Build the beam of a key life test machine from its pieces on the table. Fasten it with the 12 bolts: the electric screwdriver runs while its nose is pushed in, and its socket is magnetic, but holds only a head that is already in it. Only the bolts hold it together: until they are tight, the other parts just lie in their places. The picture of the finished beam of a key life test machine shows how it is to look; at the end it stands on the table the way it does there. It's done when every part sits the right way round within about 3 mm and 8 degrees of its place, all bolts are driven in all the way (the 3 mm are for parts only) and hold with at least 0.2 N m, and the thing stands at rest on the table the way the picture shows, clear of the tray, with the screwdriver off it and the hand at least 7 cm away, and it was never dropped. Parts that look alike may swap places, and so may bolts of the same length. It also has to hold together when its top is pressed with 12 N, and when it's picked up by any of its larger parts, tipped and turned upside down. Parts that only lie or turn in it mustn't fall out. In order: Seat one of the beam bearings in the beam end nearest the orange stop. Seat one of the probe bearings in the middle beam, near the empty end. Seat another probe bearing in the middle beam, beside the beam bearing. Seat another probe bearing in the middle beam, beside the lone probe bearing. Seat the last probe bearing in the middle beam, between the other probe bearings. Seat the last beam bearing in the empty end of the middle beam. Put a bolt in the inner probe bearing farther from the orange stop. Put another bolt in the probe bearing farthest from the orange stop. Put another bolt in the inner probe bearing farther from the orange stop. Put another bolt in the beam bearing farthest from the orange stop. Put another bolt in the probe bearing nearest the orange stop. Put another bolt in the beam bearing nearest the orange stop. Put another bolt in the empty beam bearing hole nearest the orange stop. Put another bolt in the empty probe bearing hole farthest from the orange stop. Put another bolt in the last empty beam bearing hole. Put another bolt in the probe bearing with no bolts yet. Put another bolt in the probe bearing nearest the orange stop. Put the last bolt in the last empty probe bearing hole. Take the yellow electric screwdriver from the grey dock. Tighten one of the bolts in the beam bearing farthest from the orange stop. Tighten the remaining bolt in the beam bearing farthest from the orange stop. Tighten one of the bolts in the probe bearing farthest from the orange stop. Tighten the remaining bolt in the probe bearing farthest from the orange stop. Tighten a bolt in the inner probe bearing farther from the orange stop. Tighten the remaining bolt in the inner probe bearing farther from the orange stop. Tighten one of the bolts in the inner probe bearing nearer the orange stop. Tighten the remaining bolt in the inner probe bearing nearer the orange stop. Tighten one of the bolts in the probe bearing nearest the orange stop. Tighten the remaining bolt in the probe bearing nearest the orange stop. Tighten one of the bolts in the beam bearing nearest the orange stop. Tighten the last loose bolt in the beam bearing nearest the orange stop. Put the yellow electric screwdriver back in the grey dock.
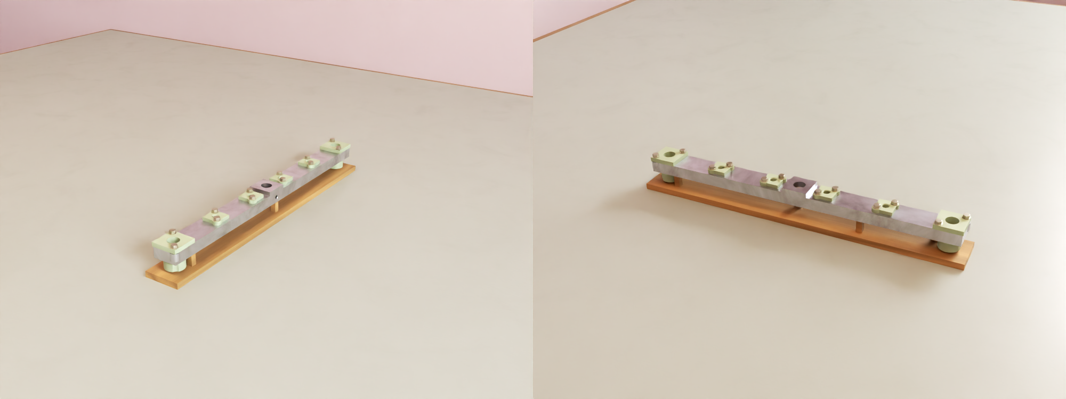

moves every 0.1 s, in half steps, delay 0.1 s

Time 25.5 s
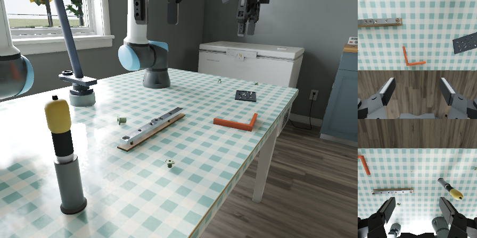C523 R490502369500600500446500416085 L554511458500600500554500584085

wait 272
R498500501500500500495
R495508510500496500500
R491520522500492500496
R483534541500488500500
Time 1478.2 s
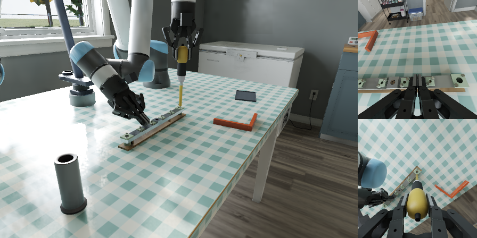C523 R503528457501600497598499521036 L476572419570563467449512415002

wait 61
R500500500
R502504499
R503508501
R501510502
R498510501
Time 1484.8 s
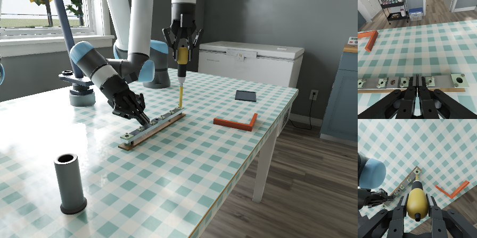C523 R503529457502600497598499521036 L476572419570563467449512415002

R500510500
hold
R500508500
hold
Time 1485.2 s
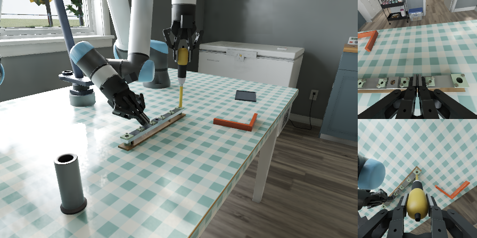C523 R503530457501600497598499521036 L476572419570563467449512415002

R499508498
hold
R499508498
R499510498
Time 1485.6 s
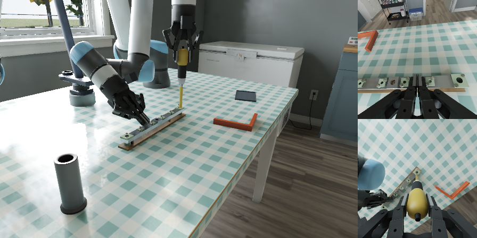C523 R503530457502600498598499521036 L476572419570563467449512415002

hold
hold
R500510500
hold
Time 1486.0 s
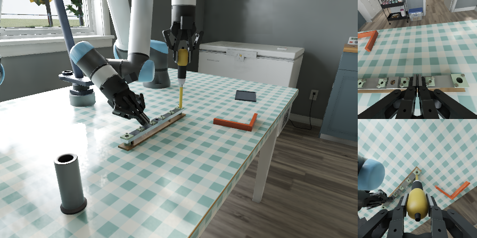C523 R503531457502600498598499521036 L476572419570563467449512415002

hold
R499508498
R499510498
hold
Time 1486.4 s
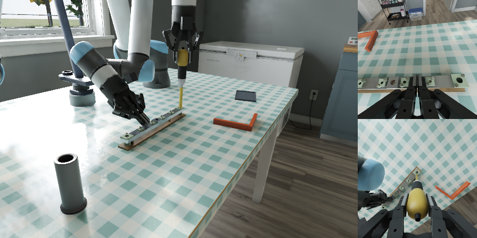C523 R503531457501600497598499521036 L476572419570563467449512415002

hold
hold
hold
R499510498
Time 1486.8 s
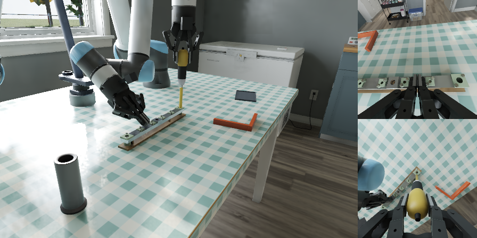C523 R503531457501600497598499521036 L476572419570563467449512415002

hold
hold
hold
hold
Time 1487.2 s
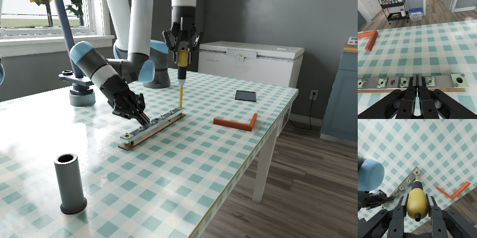C523 R503531457501600498598499521036 L476572419570563467449512415002

R499510498
hold
hold
hold
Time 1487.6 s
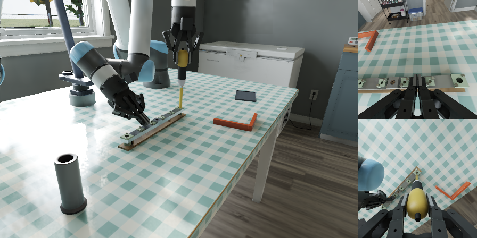C523 R503531457501600498598499521036 L476572419570563467449512415002

hold
hold
R499510498
hold
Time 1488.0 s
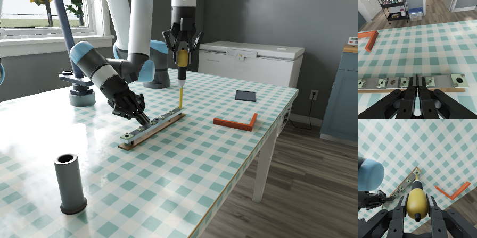C523 R503532457501600498598499521036 L476572419570563467449512415002

hold
hold
hold
R500510500
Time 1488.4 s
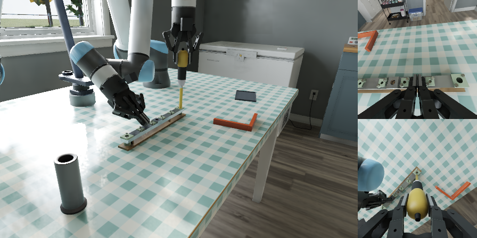C523 R503532457501600498598499521036 L476572419570563467449512415002

hold
hold
hold
R499510498
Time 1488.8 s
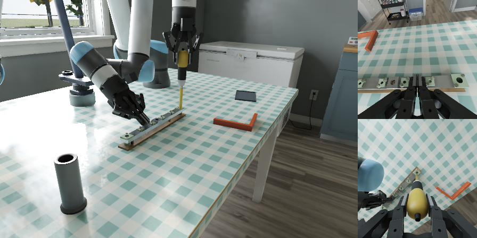C523 R503532457501600497598499521036 L476572419570563467449512415002

hold
hold
hold
hold
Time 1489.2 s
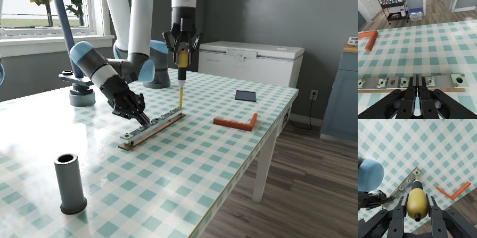C523 R503532457501600497598499521036 L476572419570563467449512415002

hold
R499510498
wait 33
R500508500
R500504500
R500496500
R498488501
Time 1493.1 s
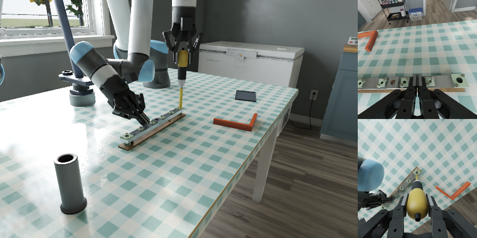C523 R503531457501600497598499521036 L476572419570563467449512415002

R499482506
R499474513
R495484522
R490496530
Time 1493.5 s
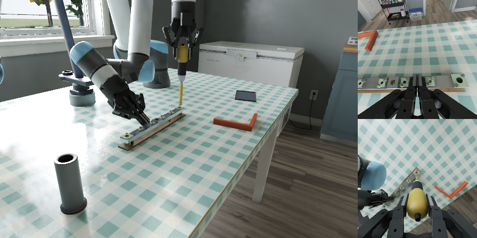C523 R503528460502600497598499521036 L476572419570563467449512415002

R492504524
R497506514
hold
hold
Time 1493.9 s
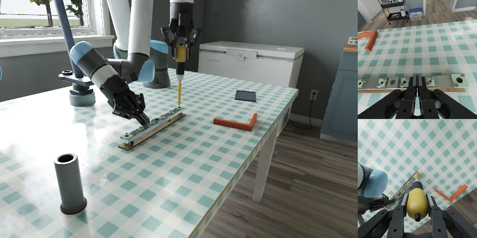C523 R502529464501600497598499521036 L476572419570563467449512415002

hold
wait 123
R501500502
R500504500
R500510500
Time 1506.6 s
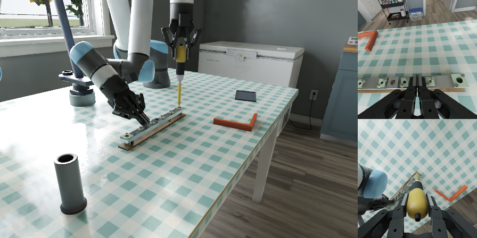C523 R502529464501600497598499521036 L476572419570563467449512415002

R500512500
hold
R499508498
R499510498
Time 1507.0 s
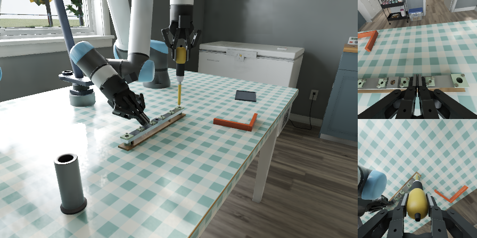C523 R502530464502600497598499521036 L476572419570563467449512415002

hold
R500508500
R500508500
R500510500
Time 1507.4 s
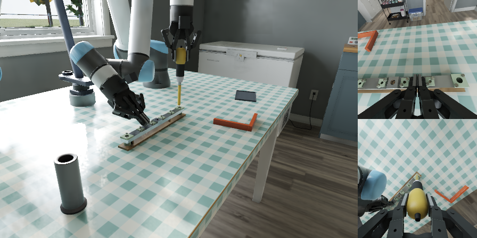C523 R502531464502600497598499521036 L476572419570563467449512415002

hold
hold
hold
R500510500
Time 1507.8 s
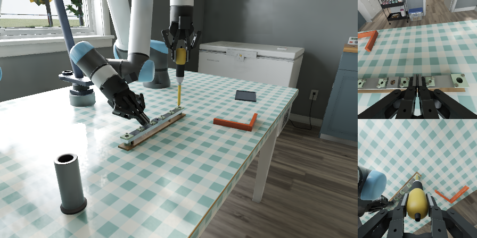C523 R502531464501600497598499521036 L476572419570563467449512415002

hold
hold
hold
R499510498
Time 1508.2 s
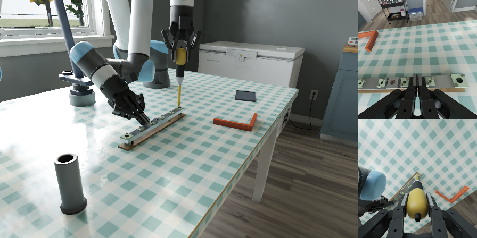C523 R502531464501600497598500521036 L476572419570563467449512415002

hold
hold
R502510499
hold
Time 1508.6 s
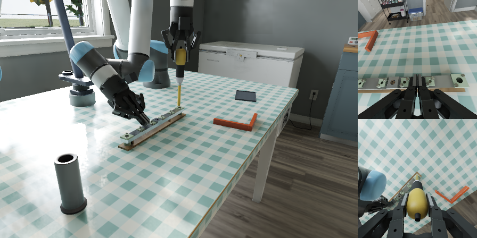C523 R502531464501600497598499521036 L476572419570563467449512415002

hold
hold
hold
hold
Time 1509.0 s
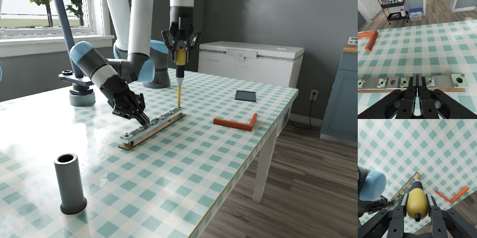C523 R502531464501600498598499521036 L476572419570563467449512415002

R500510500
hold
hold
hold
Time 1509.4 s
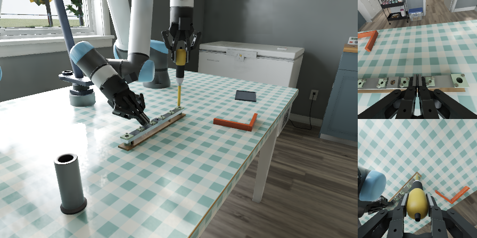C523 R502532464501600497598499521036 L476572419570563467449512415002

hold
hold
hold
R500510500
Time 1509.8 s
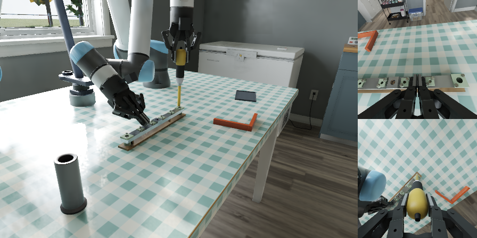C523 R502532464501600497598500521036 L476572419570563467449512415002

hold
hold
hold
hold
